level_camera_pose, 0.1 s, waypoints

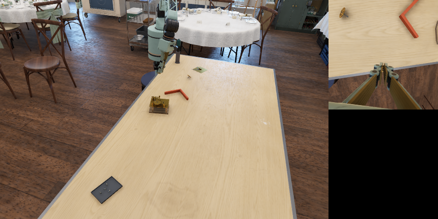R -6 772 1574, -20 98 -8, -51 -17 -84, 3. Base. Camera 867, 1 59 80, 100 -2 0
R499693644480598492449483416003 B500500500

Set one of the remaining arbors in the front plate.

R498693644479597493449483416000
